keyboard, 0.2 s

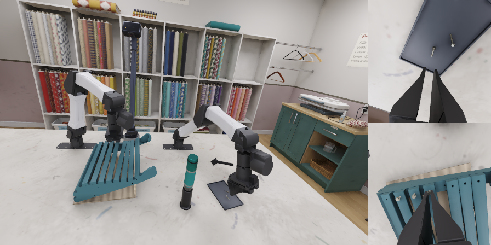R -309 446 779, -6 98 18, 98 3 21, 6. L 258 507 532, 12 98 -16, 77 1 64, 14. Camera 556, 4 37 93, 99 -11 0

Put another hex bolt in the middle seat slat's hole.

R> z14
